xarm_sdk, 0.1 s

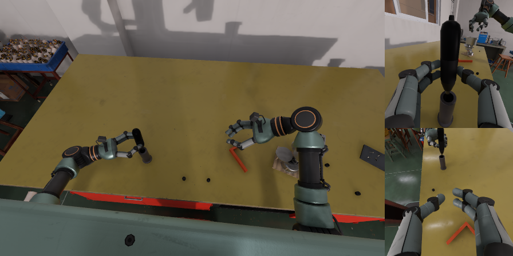R 440 -102 261, 6 77 -64, 100 -8 0, 14, tips 0 -16 146, 12 15 146, -12 15 146. L 434 264 169, 42 -91 -6, -91 -42 5, 26, tips 0 22 145, 12 -22 146, -12 -21 147. Base. Camera 123 8 799, 54 5 -84, 10 -100 0
right.set_servo_cartesian([439.6, -101.9, 261.5, -179.8, -50.2, 85.0])
right.set_gripper_position(95)
right.move_thumb(0.0, -16.1, 145.6)
right.move_index(11.5, 15.1, 146.5)
right.move_middle(-11.5, 15.0, 146.5)
left.set_servo_cartesian([433.8, 263.6, 169.0, 142.0, -85.5, -27.2])
left.set_gripper_position(176)
left.move_thumb(0.0, 21.7, 144.8)
left.move_index(11.5, -21.5, 146.3)
left.move_middle(-11.5, -21.3, 146.6)
base.move(0.0, 0.0, 0.0)

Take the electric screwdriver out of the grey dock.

right.set_servo_cartesian([439.4, -102.1, 261.4, -179.9, -50.3, 85.0])
right.set_gripper_position(93)
right.move_thumb(0.0, -15.8, 145.2)
right.move_index(11.5, 14.7, 146.6)
right.move_middle(-11.5, 14.7, 146.7)
left.set_servo_cartesian([434.8, 263.2, 203.0, 140.7, -85.6, -26.0])
left.set_gripper_position(77)
left.move_thumb(0.0, -2.0, 134.3)
left.move_index(11.5, -3.1, 139.4)
left.move_middle(-11.5, -1.5, 138.8)
